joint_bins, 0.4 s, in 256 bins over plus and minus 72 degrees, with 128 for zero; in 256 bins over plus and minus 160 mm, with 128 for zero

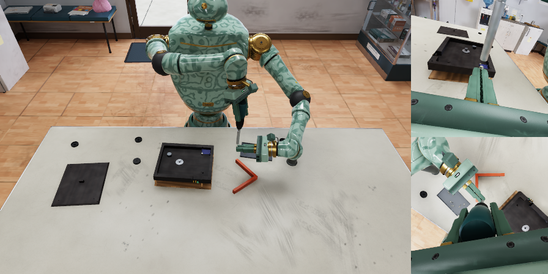R joints 116 -8 -81 62 128 -108 56, 539 125 305, 16 19 -97, 76 -65 0, 37. L joints 62 39 -58 69 -64 91 -122, 537 130 127, -18 -97 -16, -98 18 0, 2. Torso joints 244. Base. Camera 1406 -3 991, -74 -1 -68, -1 100 0

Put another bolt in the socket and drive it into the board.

127 129 128 130 127 129 128 0 128 128 128 128 128 128 128 0 128 128 128 128
